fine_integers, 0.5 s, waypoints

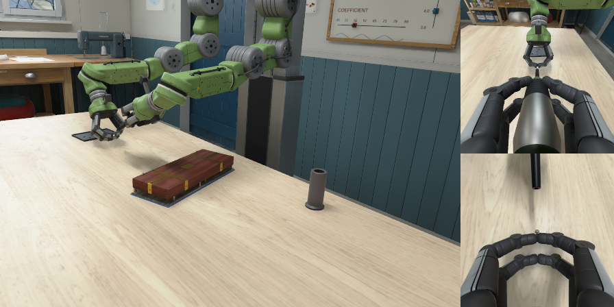R 541 -108 28, 0 59 -81, 100 0 0, 0, tips 18 -7 130, 18 7 131, -18 6 130, -18 -6 130. L 540 68 139, 1 -87 -49, -100 -2 0, 13, tips 19 14 145, 18 -15 145, -18 -12 144, -18 12 144. Base. Camera 1059 1119 423, -62 -71 -32, -76 64 5
54091,-10788,2777,-18583,-18627,-6047,0,1829,-659,13045,1842,665,13133,-1842,627,13043,-1842,-620,13039,54001,6763,13907,15917,-15668,9295,1349,1902,1411,14494,1842,-1537,14489,-1842,-1181,14414,-1842,1184,14423,0,0,0

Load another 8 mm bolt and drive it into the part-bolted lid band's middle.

54070,-10789,2795,-18582,-18630,-6051,0,1829,-453,12919,1842,337,12983,-1842,336,12904,-1842,-330,12900,54025,6004,13992,16159,-15900,9055,38,1658,-449,13585,2542,1161,13090,-1142,1118,13113,-1142,-1121,13215,-2,4,-1
